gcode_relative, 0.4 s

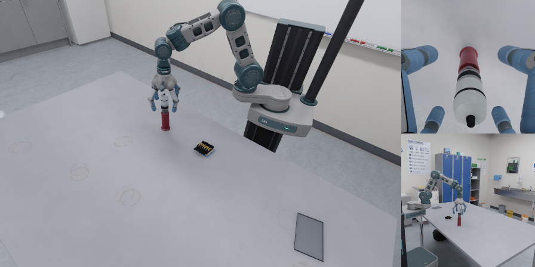R 323 -480 163, 1 0 -100, -36 -93 -1, 109, tips 0 -64 157, 64 0 157, 0 64 157, -64 0 157. Base. Camera 1090 -16 785, -70 -24 -67, -39 92 7

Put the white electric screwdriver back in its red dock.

G91 G1 X-0.4 Y0.5 Z48.9 A0.0 B0.0 C0.0 S109.5
